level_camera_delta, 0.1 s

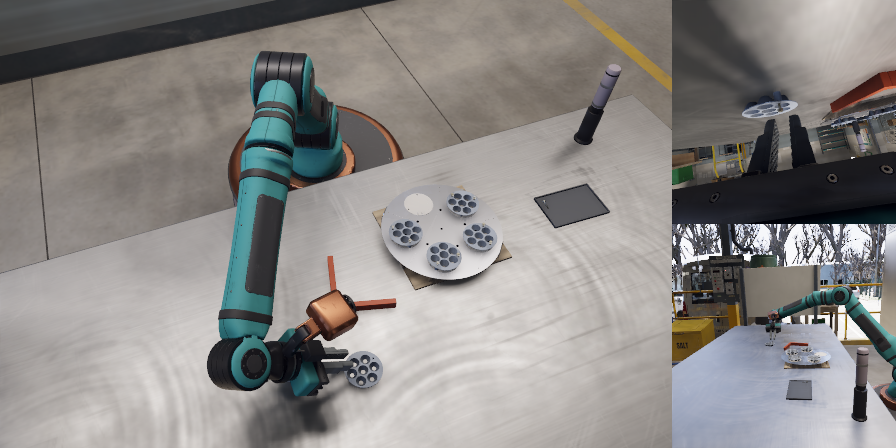R 13 1000 477, 76 57 30, -36 -2 93, 14. Base. Camera 1046, 0 78 63, 100 0 0

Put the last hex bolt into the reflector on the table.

R523476522497492507504 B500500500
